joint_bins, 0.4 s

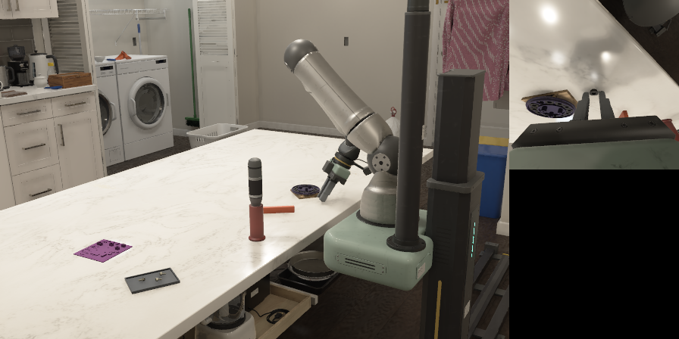R joints 1 46 -57 136 85 68 16, 344 -194 18, 38 33 -86, -66 75 0, 18. Torso joints 443. Base. Camera -478 1299 604, 57 -77 -28, -81 -58 -3

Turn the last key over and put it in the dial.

128 127 128 129 128 128 129 30 128 128 128 128
